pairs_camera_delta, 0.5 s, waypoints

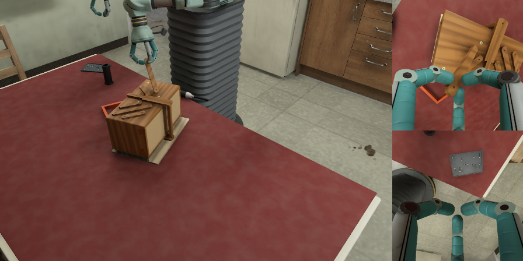R -492 -609 1690, -10 80 59, -68 -49 55, 12, tips 0 -14 132, 12 7 132, -12 7 133. L -195 -268 1289, 15 93 34, 42 25 -87, 17, tips 0 15 129, 16 -6 130, -16 -7 130. Base. Camera 835, -1 -79 -61

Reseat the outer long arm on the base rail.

R: position x=+0 y=+0 z=+0 rotation rx=-0.1 ry=-0.4 rz=+0.1 grip=-1 thumb thumb_x=+0 thumb_y=+0 thumb_z=+0 index index_x=-1 index_y=-1 index_z=+1 middle middle_x=+0 middle_y=+1 middle_z=+0 | L: position x=+8 y=+29 z=-4 rotation rx=-0.1 ry=+0.4 rz=+0.2 grip=-14 thumb thumb_x=+0 thumb_y=+1 thumb_z=+0 index index_x=-6 index_y=+1 index_z=-2 middle middle_x=+5 middle_y=+1 middle_z=-3 | base forward=-1 left=+0 turn_left=+0.0
